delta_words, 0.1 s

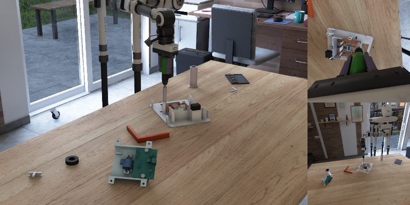R 49 588 1836, 0 100 0, -70 0 72, 35. Base. Camera 779, 0 37 93, 100 0 0

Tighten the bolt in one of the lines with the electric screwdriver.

R down 2 cw 8 close 10 B500500500
